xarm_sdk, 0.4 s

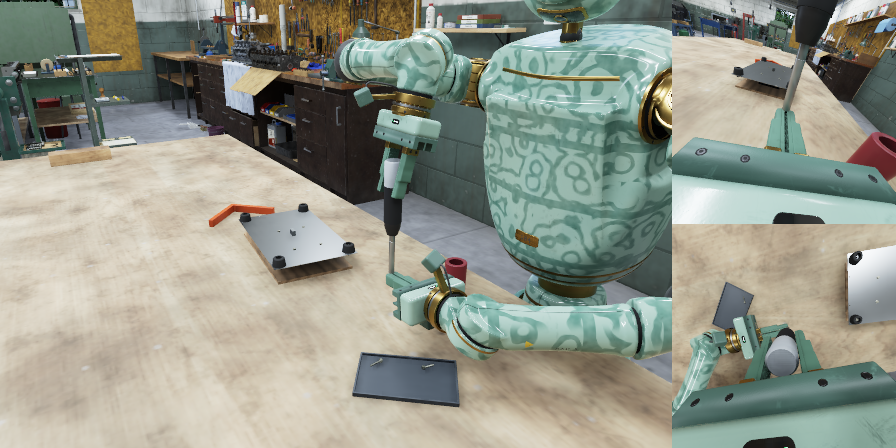R 503 2 996, 26 0 -96, 0 -100 0, 31. L 500 12 829, 0 -100 -10, -100 0 1, 2. Base. Camera 958 655 1251, -44 -82 -37, -88 48 -2
right.set_servo_cartesian([503.3, 1.7, 996.4, 180.0, -15.3, 0.0])
right.set_gripper_position(241)
left.set_servo_cartesian([499.9, 12.1, 828.5, 175.6, -84.3, -85.4])
left.set_gripper_position(15)
base.move(0.0, 0.0, 0.0)

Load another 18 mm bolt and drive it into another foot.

right.set_servo_cartesian([503.0, 2.0, 994.9, 180.1, -15.4, -0.1])
right.set_gripper_position(4)
left.set_servo_cartesian([500.4, 12.2, 828.9, 179.6, -84.6, -89.5])
left.set_gripper_position(92)
base.move(0.0, 0.1, 0.0)
